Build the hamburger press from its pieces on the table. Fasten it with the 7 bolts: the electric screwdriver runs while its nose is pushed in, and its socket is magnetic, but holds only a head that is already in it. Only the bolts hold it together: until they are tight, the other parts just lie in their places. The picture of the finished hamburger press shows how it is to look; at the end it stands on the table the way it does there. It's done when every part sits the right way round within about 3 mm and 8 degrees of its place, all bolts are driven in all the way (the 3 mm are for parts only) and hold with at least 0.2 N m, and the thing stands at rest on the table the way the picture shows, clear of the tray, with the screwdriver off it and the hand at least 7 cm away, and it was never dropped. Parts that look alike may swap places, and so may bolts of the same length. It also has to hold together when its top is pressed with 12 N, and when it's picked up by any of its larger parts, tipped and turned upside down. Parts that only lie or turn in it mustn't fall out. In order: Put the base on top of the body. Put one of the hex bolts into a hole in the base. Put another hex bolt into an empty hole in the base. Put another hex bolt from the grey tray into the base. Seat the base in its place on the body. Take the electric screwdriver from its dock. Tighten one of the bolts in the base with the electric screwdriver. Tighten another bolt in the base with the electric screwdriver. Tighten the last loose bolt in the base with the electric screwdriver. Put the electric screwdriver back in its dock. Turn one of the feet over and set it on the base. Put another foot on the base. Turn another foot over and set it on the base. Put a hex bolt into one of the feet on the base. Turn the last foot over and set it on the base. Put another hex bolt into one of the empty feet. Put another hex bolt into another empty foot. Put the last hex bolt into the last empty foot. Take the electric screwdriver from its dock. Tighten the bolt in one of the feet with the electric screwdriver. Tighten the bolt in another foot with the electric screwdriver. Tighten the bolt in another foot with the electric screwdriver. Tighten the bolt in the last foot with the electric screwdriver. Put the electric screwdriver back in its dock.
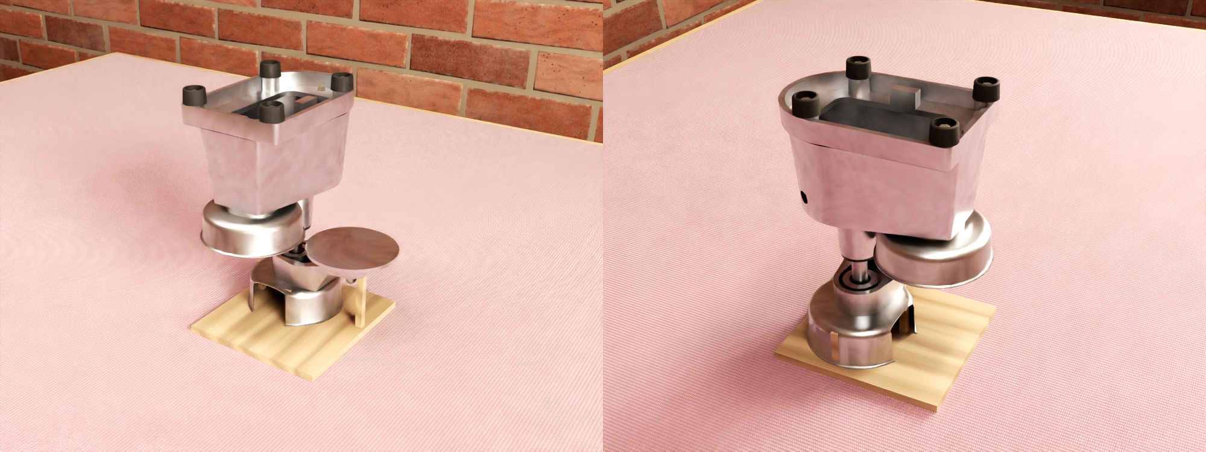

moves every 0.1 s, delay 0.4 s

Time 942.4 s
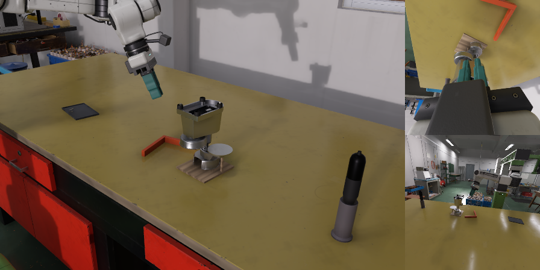C525 R468597516532594492505507600011e419544597

R461515534498494514500
R461514534497495514500
R460513533497495514500
R460514532497495514500
R461514532498494514500e464510522
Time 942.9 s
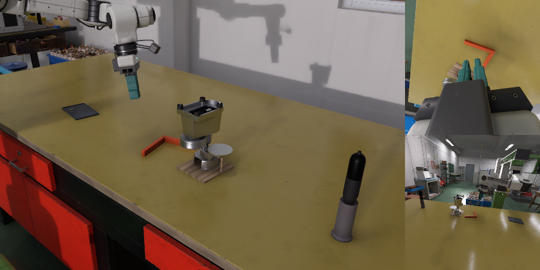C525 R448604534509599489493511599011e405552613

R461515532498494515500
R461514532497495515500
R463513533497495514500
R464513533497495513500e461506515
R464513533498495514500
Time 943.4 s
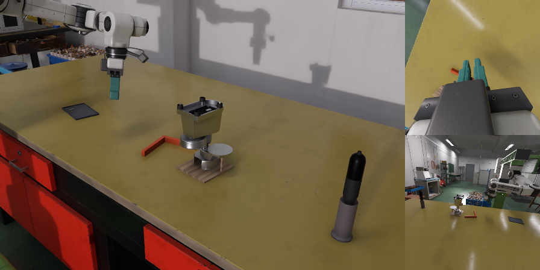C525 R428612551486598484480513597011e386559625

R463512533498495514500
R463512533498495514500
R463514534497494514500e462502507
R463514533497495514500e467491508
R462514532498495514500e473485509
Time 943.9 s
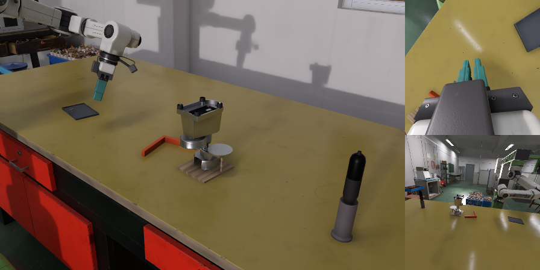C525 R408619569464590477468511594011e364563633

R463514532498495513500
R464514533497494513500e474497503
R464512532497495513500
R465513531498495513500
R474513523499497510500
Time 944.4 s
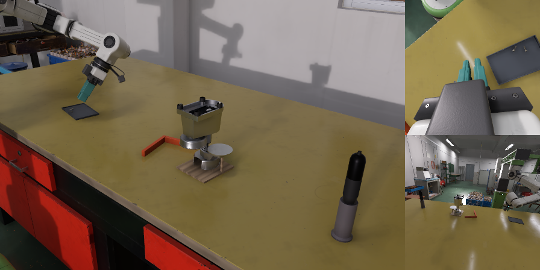C525 R388627586446578468456506590011e347560637

R485512514499498506500
R494507506
R498503502
R500500500
hold
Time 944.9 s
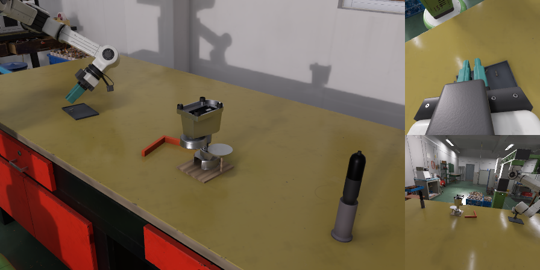C525 R374633600435565460448501586011e338561637

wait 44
R500501501
R498504508
R497507515
R496508519e501496502
R495509520500501500500
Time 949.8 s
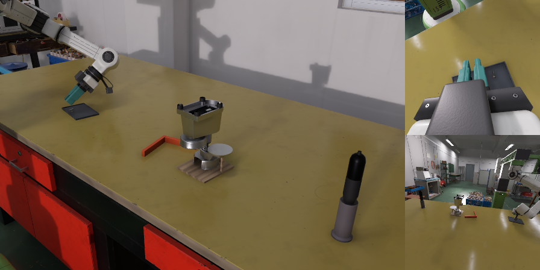C525 R373634600435564460448500586011e338562636

R495510518
R497511514
R499511508
R499510503
R499506501
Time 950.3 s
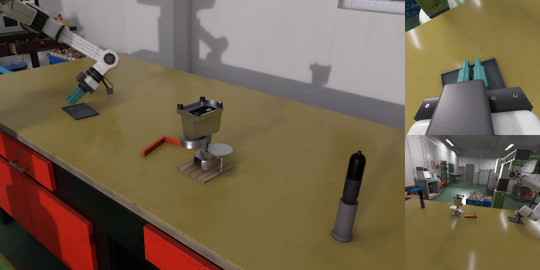C525 R371638609434564461449500586011e338561637

hold
hold
hold
hold
hold
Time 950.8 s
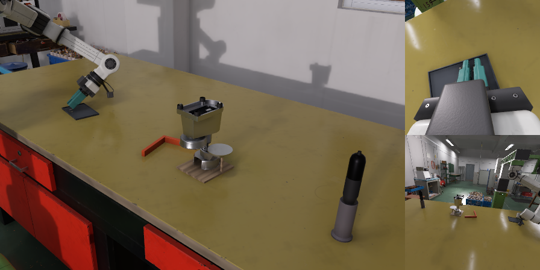C525 R370643612434564461449500586011e338563636

hold
hold
hold
R500500500
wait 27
R500501500
R500502500
R500503500
R500503500
hold
hold
R500500500500500500489
hold
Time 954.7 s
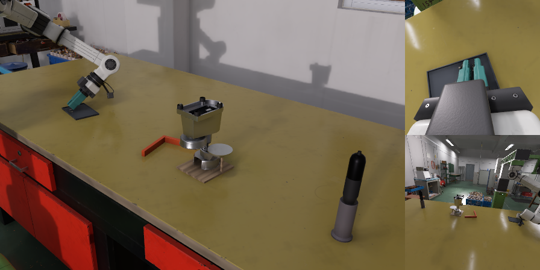C525 R371644612434564461449500586011e339563636

hold
hold
hold
hold
hold
hold
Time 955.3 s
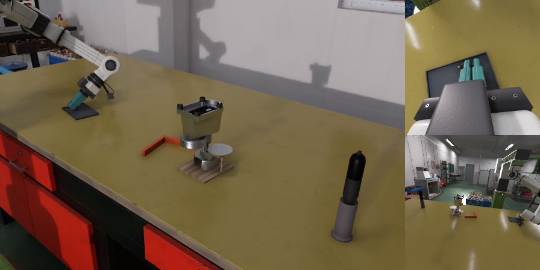C525 R371644612434564461449500586006e339564636

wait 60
R500495499
R502485498501501499500
R510478492503502496500
R524478480505503490500e503486505
R535481471507505485500
R539483468508506483500
R539484468509506483500
R538484468508505483500e520492501
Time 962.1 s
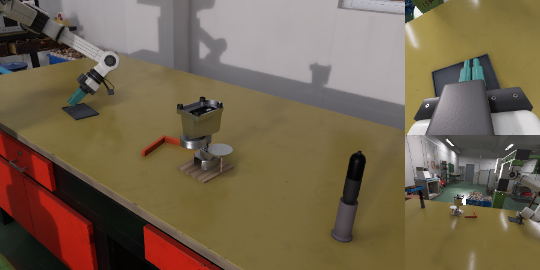C525 R374638610436568464451500587006e338559637

R537483469507505482500
R538483470507506482500
R538483470507506482500
R539483469506506482500
R538484470506506483500
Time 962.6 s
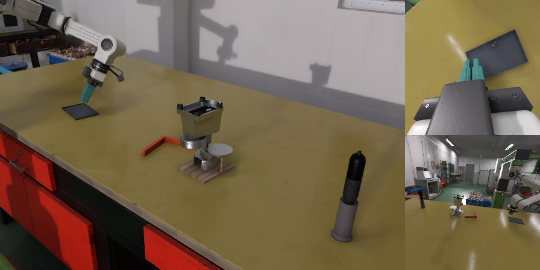C525 R394629593458589482460500592006e348555638

R539484470505506485500e539493493
R539484471504506488500
R540484470502506491500
R540484470501506494500
R541485471501506496500
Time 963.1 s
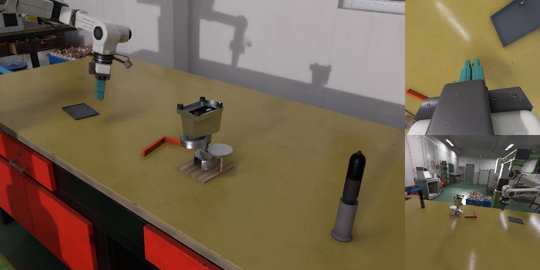C525 R414620577487599496471500596006e365553636

R542485472501506497500
R543485473500506497500e542489477
R542484473500506495500
R540484472500506493500
R540485472501506492500
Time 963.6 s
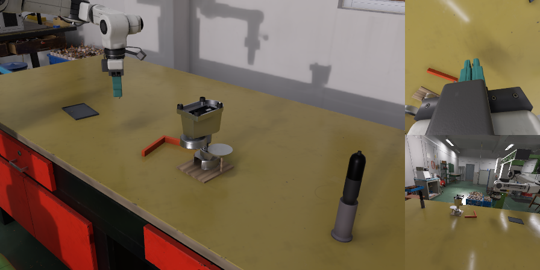C525 R436612561500600500482500598006e389549626

R541486472501506490500
R542485472500505488500e525488477
R541484471500506488500
R541484470500506487500
R539486471500506487500
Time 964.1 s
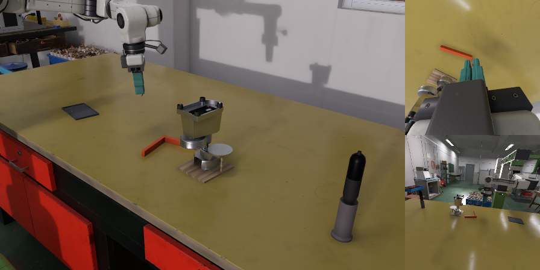C525 R458604546510599501493500600006e407544613

R538487473500506487500
R539487473499506487500e515493478
R540486472499506487500
R540487473499506487500
R534493477499505489500
